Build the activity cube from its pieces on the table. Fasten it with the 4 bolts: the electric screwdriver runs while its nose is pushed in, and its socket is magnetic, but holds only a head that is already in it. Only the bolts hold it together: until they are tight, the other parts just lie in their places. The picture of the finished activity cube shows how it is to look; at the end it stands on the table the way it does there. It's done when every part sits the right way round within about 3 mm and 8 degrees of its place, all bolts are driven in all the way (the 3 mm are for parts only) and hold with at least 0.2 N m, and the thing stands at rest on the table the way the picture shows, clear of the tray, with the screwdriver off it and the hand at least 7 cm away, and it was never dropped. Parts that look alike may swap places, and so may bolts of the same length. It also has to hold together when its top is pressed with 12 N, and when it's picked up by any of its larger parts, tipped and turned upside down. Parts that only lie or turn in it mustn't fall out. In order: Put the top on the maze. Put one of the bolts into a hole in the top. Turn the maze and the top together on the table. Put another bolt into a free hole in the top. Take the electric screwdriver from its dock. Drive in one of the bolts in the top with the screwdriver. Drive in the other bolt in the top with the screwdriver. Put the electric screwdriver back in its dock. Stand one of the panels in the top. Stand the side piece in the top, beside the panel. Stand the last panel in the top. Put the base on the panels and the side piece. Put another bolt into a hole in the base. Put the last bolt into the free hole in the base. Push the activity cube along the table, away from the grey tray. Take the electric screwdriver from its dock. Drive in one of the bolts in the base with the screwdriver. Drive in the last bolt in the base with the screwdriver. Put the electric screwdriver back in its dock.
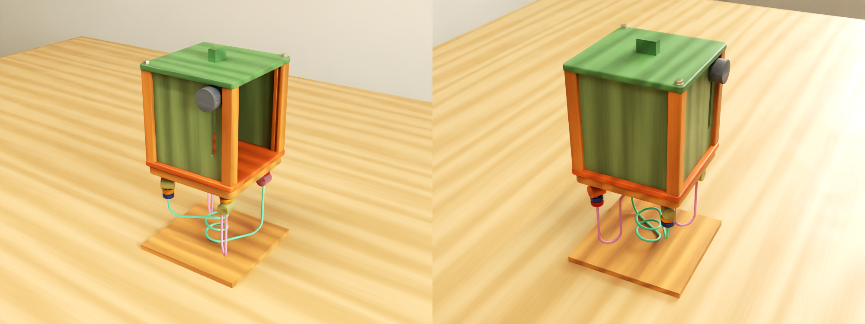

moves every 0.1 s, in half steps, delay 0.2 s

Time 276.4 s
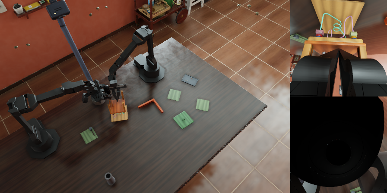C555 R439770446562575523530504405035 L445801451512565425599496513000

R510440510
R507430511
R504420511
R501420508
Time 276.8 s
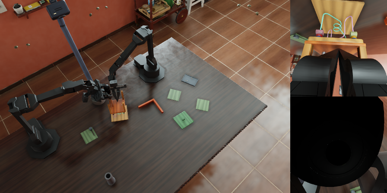C555 R440770446562575522530504405035 L445801451512565425599496513000

R499424507506498489500
R499428507
R501434506
hold
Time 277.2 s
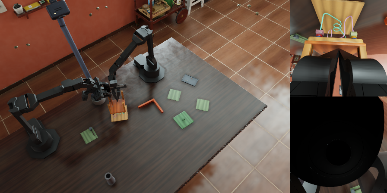C555 R440765447562575523530504405035 L445801451512565425599496513000

hold
hold
hold
hold
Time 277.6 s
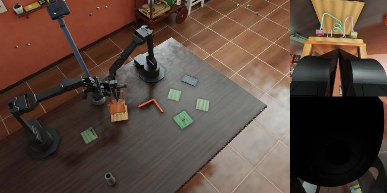C555 R440763447562575523530504405035 L445801451512565425599496513000

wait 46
R504454498504500488500 L499506504
R516458480505504491500 L492492504501500506500
R532460457505510491500 L483476502499502507500
R554460430505518491500 L475464503497504507500
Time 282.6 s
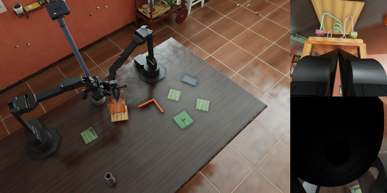C555 R440763447562575523530504405035 L445801451512566425599496513000

R568462406502524491500 L471454510495506506500
R578458388502528491500 L472454531495506506500
R578456375502530491500 L476458552495506506514
R574454367502530491500 L482462567496504505506
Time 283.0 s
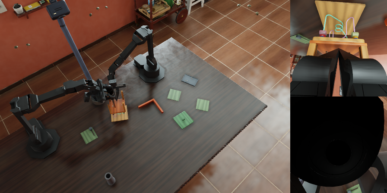C555 R448762435564575517520504402035 L443799453510566426599497511000

R563456361502530491500 L487462574496504505521
R551456356502528491500 L488448570
R538452354502528488500 L489438558498500506527
R522436351501528486500 L493440541498496506500
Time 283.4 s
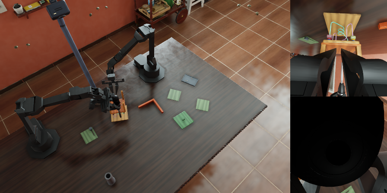C555 R458762414565575506504504400035 L440795463508566425600498509018

R508424350500528484500 L500450523
R500424351500528484500
R491430352500528487500 L499468502
R484434354500528487500
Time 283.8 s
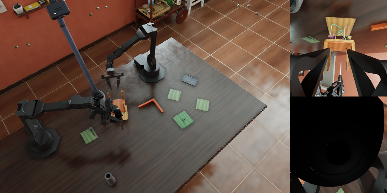C555 R461759391566575496489504401035 L441791469510566426599498511036

R479436354498528486500 L494474498495500506500
R472438357498528486500
R466436357497528487500 L493476499
R458434358497528487500
